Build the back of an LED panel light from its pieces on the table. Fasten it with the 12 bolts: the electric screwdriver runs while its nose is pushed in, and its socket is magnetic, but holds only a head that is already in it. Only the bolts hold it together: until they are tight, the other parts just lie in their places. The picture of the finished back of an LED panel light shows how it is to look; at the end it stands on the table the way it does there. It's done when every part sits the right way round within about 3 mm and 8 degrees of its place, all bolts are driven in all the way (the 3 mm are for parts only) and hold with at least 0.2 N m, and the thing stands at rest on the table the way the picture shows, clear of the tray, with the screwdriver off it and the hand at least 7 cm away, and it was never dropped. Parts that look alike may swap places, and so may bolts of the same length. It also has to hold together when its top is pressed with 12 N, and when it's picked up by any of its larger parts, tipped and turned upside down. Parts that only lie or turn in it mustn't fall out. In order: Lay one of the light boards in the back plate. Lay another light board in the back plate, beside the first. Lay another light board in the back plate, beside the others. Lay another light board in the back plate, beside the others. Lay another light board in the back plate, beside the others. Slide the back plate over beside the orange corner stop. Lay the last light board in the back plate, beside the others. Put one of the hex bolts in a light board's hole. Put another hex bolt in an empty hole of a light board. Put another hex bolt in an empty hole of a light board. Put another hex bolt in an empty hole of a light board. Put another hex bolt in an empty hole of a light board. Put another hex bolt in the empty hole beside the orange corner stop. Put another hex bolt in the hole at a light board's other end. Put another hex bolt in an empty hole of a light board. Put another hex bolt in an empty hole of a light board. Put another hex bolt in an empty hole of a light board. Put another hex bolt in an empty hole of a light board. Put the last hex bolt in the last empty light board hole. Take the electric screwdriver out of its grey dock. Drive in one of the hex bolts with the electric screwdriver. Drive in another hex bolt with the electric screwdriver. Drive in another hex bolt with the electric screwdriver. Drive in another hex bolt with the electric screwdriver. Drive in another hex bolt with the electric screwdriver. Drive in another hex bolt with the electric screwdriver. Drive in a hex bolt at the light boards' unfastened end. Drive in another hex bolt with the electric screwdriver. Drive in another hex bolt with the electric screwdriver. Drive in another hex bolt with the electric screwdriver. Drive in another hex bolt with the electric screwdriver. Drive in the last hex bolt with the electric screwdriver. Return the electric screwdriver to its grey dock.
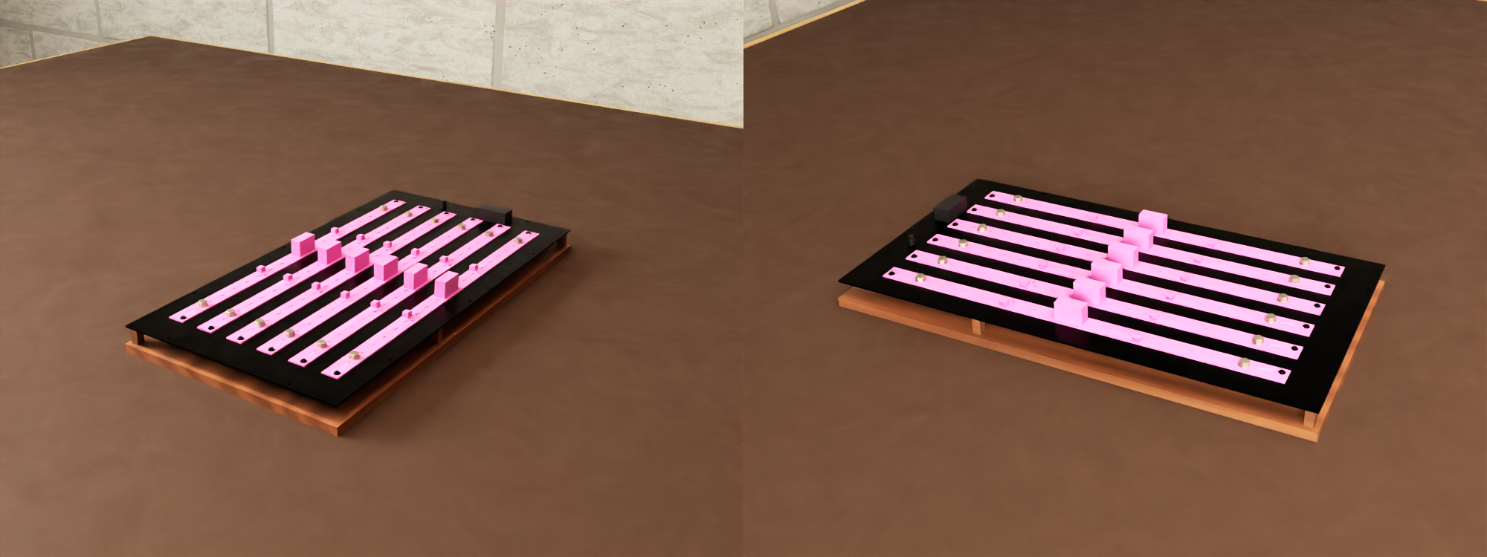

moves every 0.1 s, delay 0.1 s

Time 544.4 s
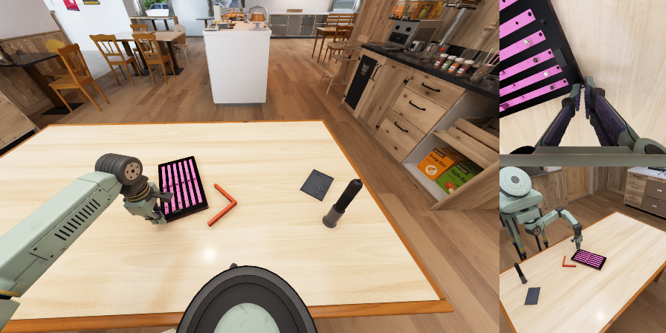C544 R423634321500600500501500400006e413571231 E498545

hold
hold
hold
hold
hold
